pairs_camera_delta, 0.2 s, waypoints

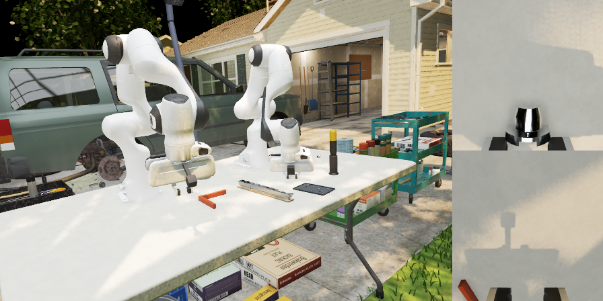R -129 121 961, 3 95 31, -92 15 -37, 24. L 310 121 1494, 15 85 50, 97 -3 -26, 30. Camera 447, -8 -98 -19

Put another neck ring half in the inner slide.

R: position x=+0 y=+0 z=+0 | L: position x=-10 y=-43 z=-22 rotation rx=+0.1 ry=-8.0 rz=-8.9 grip=-6
